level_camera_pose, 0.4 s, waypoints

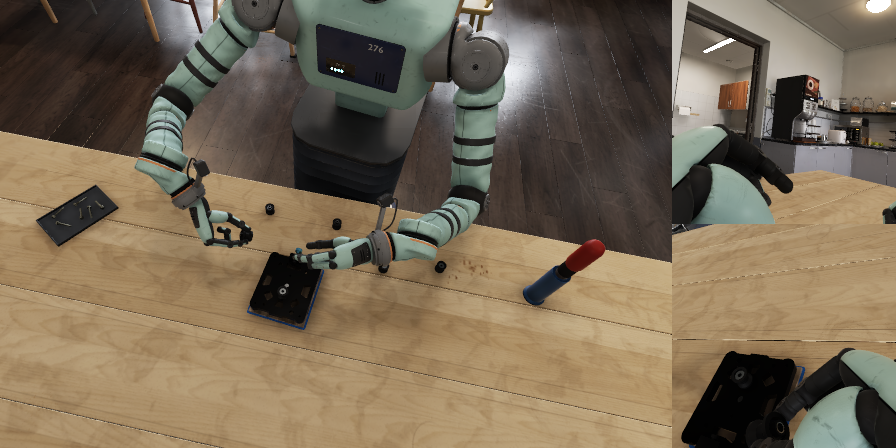R -137 676 401, 85 52 11, -17 45 -88, 5, tips 14 26 105, 14 50 106, 6 38 53. L -10 604 331, -88 41 25, 44 47 77, 21, tips 12 -16 104, 13 -63 105, 5 -36 62. Base. Camera 1554, 6 84 54, 100 -7 0
R466669350585552511483545412005t500500500i500500500m500500500 L498651333412541525544547577021t500500500i500500500m500500500 B500500500

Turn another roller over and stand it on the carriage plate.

R475660345599513499491563423000t501509498i501491497 L500646334407520532538556574021i500500499m500499500
